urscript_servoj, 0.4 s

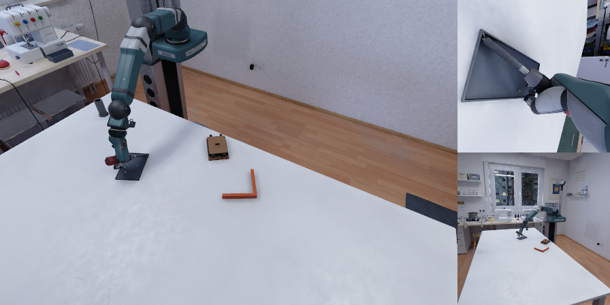R joints 74 73 55 14 -66, 242 -736 32, -45 -43 -78, 87 -40 -28, 0, tips 35 65 103, 20 39 66, 5 40 65. Torso joints 641. Base. Camera 942 -1101 780, -31 63 -71, 89 46 2
servoj([1.2953, 1.2827, 0.9529, 0.2524, -1.1527])
rq_move(255)
set_thumb([0.035, 0.065, 0.103])
set_index([0.020, 0.039, 0.066])
set_middle([0.005, 0.040, 0.065])
set_torso([0.641])
set_base([0.000, 0.000, 0.0000])

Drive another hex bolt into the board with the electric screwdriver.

servoj([1.2879, 1.2903, 0.9341, 0.2675, -1.1797])
set_thumb([0.034, 0.066, 0.102])
set_index([0.022, 0.048, 0.058])
set_middle([0.005, 0.047, 0.058])
set_base([0.000, 0.000, -0.0001])
